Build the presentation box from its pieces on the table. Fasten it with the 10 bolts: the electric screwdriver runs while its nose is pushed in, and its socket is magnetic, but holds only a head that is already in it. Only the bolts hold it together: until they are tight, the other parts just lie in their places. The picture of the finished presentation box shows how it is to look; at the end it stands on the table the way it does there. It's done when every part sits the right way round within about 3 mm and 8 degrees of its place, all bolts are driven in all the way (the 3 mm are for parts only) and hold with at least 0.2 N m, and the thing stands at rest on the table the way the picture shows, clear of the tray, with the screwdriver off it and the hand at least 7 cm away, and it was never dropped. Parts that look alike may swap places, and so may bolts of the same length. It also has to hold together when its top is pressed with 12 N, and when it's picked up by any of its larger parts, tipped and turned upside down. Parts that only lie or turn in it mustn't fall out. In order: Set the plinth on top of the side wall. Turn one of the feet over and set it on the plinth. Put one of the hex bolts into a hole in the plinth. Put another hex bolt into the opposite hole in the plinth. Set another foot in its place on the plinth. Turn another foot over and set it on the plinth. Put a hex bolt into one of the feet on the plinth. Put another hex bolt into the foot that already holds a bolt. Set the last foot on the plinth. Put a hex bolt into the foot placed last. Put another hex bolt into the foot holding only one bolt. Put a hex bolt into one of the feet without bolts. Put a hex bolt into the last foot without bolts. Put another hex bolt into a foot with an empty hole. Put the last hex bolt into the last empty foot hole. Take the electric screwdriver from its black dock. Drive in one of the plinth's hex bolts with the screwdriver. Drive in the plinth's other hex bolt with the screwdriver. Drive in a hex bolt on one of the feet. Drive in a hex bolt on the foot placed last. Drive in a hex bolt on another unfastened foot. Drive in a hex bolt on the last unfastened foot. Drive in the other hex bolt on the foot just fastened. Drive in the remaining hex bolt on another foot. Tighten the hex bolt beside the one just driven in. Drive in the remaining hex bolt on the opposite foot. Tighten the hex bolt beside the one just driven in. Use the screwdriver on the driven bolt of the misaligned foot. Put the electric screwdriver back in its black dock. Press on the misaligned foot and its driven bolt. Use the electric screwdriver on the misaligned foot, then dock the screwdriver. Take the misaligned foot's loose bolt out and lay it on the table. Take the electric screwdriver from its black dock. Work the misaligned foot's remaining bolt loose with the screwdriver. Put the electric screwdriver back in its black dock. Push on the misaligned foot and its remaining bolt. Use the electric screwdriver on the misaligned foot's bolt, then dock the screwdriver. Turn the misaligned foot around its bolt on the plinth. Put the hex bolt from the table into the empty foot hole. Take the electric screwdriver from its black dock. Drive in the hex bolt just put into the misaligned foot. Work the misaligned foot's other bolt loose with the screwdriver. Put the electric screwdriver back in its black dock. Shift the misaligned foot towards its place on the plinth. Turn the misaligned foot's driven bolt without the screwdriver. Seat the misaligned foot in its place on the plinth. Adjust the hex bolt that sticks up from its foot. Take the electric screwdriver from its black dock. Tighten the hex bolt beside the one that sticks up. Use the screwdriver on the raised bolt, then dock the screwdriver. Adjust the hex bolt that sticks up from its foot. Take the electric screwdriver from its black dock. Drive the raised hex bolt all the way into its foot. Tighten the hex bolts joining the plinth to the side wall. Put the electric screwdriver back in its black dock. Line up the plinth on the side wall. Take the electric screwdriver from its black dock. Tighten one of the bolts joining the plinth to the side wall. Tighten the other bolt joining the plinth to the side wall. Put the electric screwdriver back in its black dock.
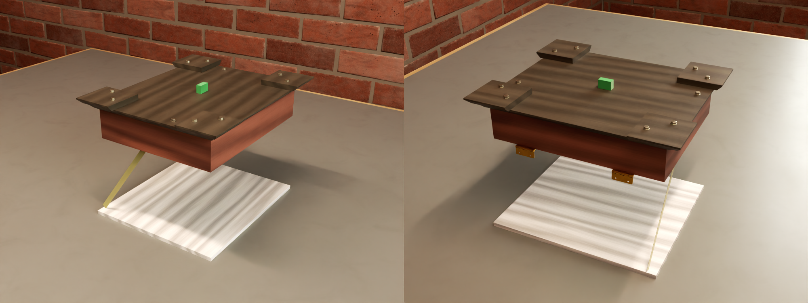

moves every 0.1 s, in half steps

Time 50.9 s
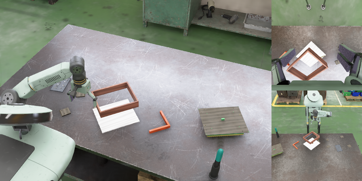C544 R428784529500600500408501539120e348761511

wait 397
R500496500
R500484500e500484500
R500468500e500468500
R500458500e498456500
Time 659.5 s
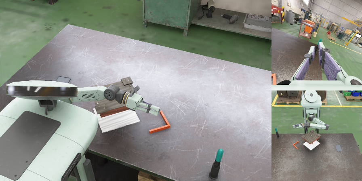C544 R523782512592514463470464412011e379802548

B500468500
B500471501
B500474500
B500477500
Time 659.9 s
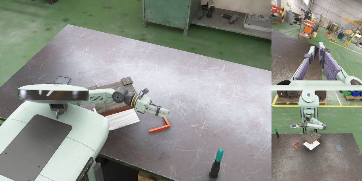C544 R533782508592514463470464412011e390802543

B500482500
B500486500
B500490500
B500494500
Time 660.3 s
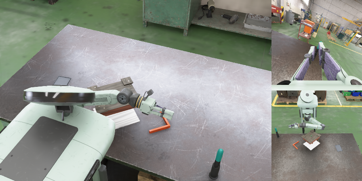C544 R538782506592514463470464412011e396802541

hold
hold
hold
hold
hold
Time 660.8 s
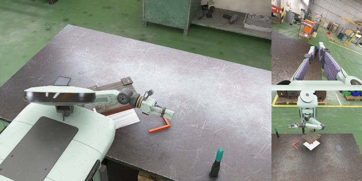C544 R538782506592514463470464412011e396802540

hold
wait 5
R504500497500500502533
R513502492505500507500
R525506481511502514500
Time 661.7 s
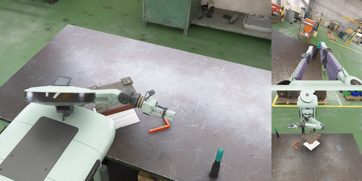C544 R540783505591518463471465411026e397798541

R544510470521504525500
R560512461526504534500
R576516448532506543500
R584518443536508547500e650336497
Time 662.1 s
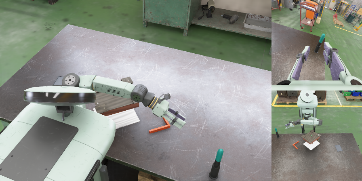C544 R551785498583542465474474407044e414768545

R589516442537510550500e679388492
R588516444537510550500e697442487
R588514442535512551500e711476474
R589514440535512553500e721494452
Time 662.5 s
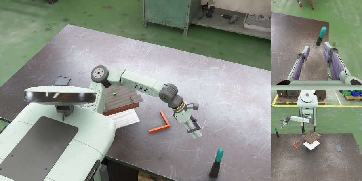C544 R571789484555580476472491405044e453753542

R587516440533514553500e712500423
R583516441532516553500e699498393
R580514444527516552500e681508372
R574514447525514549500
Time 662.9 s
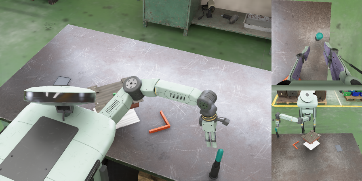C544 R588792472519598490463498407044e494753522

R562518457521512539500
R547516468515510530500
R526514483509506517500
R511512494505502507500
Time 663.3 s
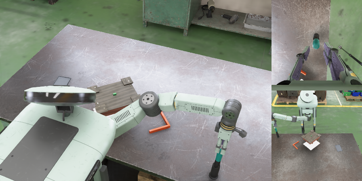C544 R596794466501600498457499410044e513755497

R504508499
hold
hold
hold
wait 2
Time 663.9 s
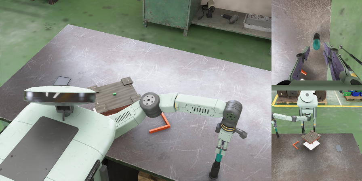C544 R597795465500600500457500410044e514755496

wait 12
R500502500
R500506500
R500512502500502500500
R500522502
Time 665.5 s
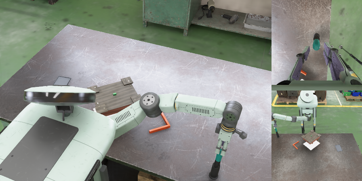C544 R597796465500600500457500410044e514756496

R498534502
R498546502
R500556502
R502562500
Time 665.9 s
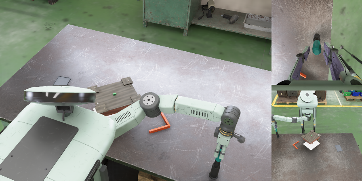C544 R596803466500600500456500410044e514760500

R500564500500502502500
R500560502
R500556502
R500546500
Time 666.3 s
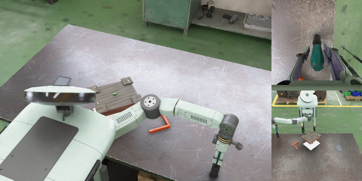C544 R597817466499600500456500410044e515765502

R500534498
R500520498
R500512500
hold
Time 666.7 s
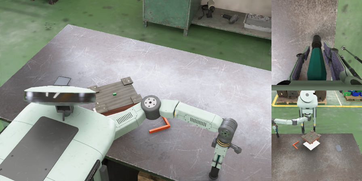C544 R596823466499600500456500410044e515768503

hold
R500500500500500500460
R500500500500500500460
R500500500500500500460
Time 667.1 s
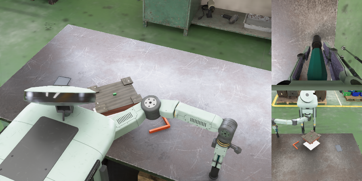C544 R596823466499600500456500410036e515768503

R500500500500500500464
hold
hold
hold
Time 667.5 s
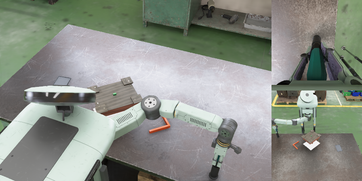C544 R596823466499600500456500410027e515768503

hold
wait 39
R500494500
R500484500
R500466500
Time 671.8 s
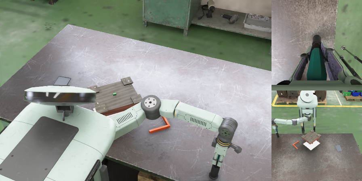C544 R596822466499600500456500410027e515767503

R500450498
R500436498
R500432500
R500430502
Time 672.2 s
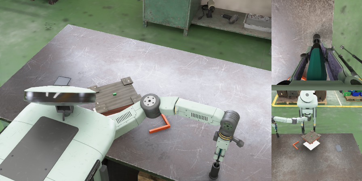C544 R596809466499600500456500410027e514762501

R498432502500498500500
R493436505500486500500
R486446513500466500500
R473462529500442500500
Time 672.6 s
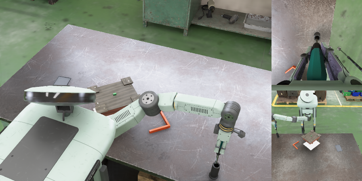C544 R595797468500600500471500404027e513756499

R457474548500422500500
R444482562500414500500
R435482572500416500500
R428484577500422500500
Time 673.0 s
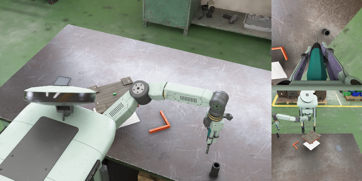C544 R583793481500600500529500404027e502751511

R425484582498430500500e425490572
R427484582498440502500e428502567
R427486584498444502500
R427484582500448502500
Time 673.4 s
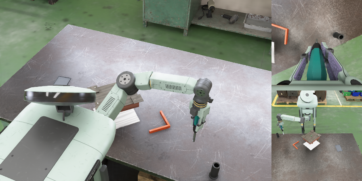C544 R568790498500600499567499426027e486749526

R423484584500448502500e421500550
R425482584500452502500e427512547
R427484586500452502500
R427482584500452502500
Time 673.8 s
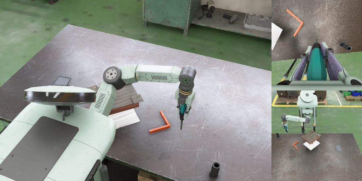C544 R553787516500600500588500453027e470749535

R427482582500454500500
R427482582500456500500
R425478584500454500500
R427474582500454502500
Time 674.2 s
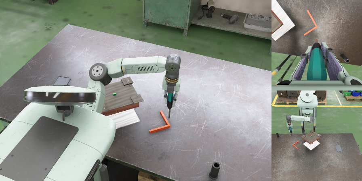C544 R538783533501600500599499484027e452746539

R428468579500454502500
R430464577500456502500
R430462577500456500500e444490495
R430464577500454500500
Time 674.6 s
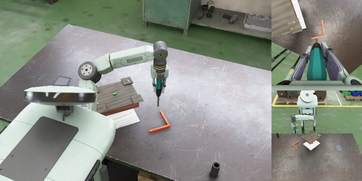C544 R524776549501600499599500516027e439743539

R427468582500450500500
R426478580500446502500
R426488580500442502500
R428496579500438500500e462510502
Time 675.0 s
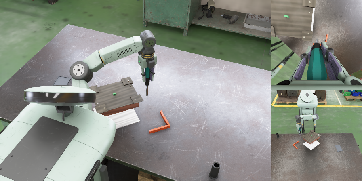C544 R509772566500600499585500553027e429741537

R427498584502430500500e465520506
R429500581500418500500
R434500574500406502500
R445502560500400502500
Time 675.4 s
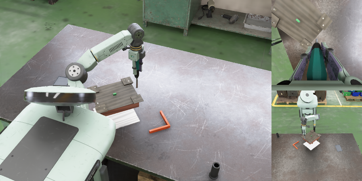C544 R494773582500600499538501592027e423743537

R455504546502400502500
R471506531502420500500
R483502519502442500500
R491500510500468500500
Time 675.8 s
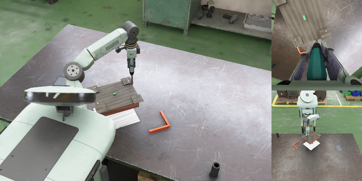C544 R489774588500600500487500599027e421740535

R498500502500488500500
hold
hold
hold
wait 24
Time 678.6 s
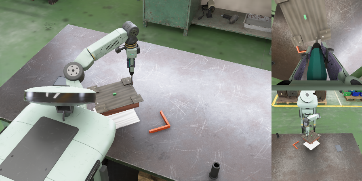C544 R489774588500600500485500599027e421740535

R496496503
R491496508
R484496513
R478496516
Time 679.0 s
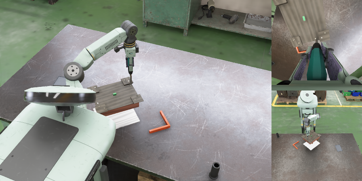C544 R487774590500600500485500599027e421740535

R474496517
R475496519
R477498518
R476498516
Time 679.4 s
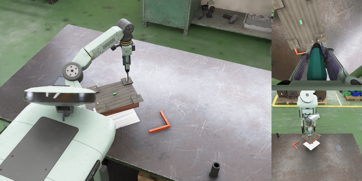C544 R482773594501600500485500599027e419741535

R482502511
R491508506
R496512503
R500510500
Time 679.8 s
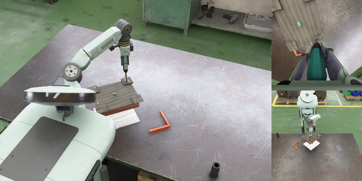C544 R480776595500600500485500599027e418742535

R500506500
R500504500
R500502500
R500502500
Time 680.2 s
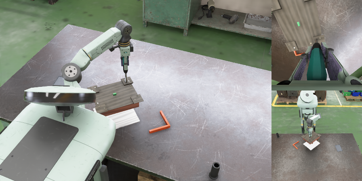C544 R480776595501600500485500599027e417742535

R500502500500500498500
hold
hold
R502502500500500500500
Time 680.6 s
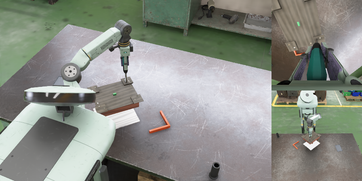C544 R480776595501600500485500599027e417742535

hold
hold
R500500500
hold
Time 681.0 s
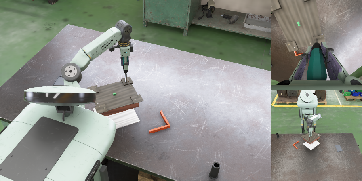C544 R480776595501600500485500599027e417742535

hold
hold
hold
hold
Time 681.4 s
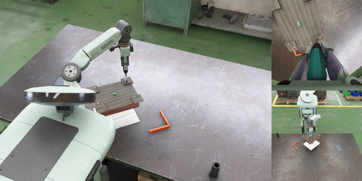C544 R480776595501600500485500599027e417742535

hold
R500498500
R500494500
R500490500
R500486500
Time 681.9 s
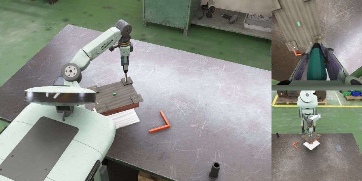C544 R480776595501600500485500599027e417742535

R500486500
R502488500
R503492495
R507496493
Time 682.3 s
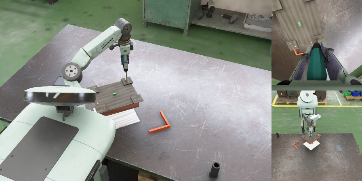C544 R480774595501600500485500599027e418741535

R507498491
R509500490
R507500491
R507500491
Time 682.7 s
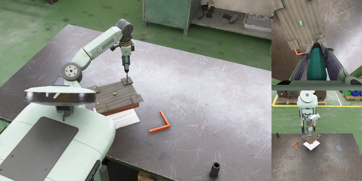C544 R482774593501600500485500599027e418741534

R509500490
R509502492
R509502492
R509500490
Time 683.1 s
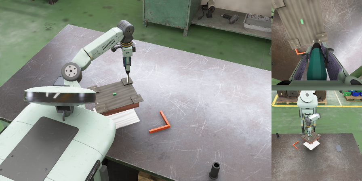C544 R483774592501600500485500599027e418740534

R507500491e496504503
R507500491
R507502493
R509500492
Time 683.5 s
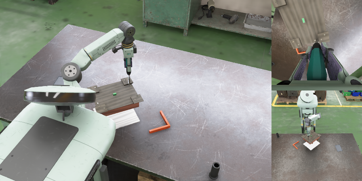C544 R485775590501600500485500599027e418741535

R509500490
R507500491
R505502493
R503502495
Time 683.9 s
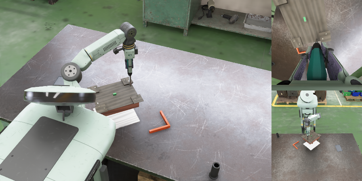C544 R486775588501600500485500599027e418741535

R502504498
R500506500
R500506500
R500506500
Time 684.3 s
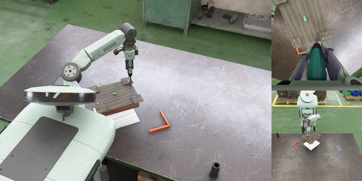C544 R487777588501600500485500599027e417741535

R502504498
R500506500
R500508500
R500508500
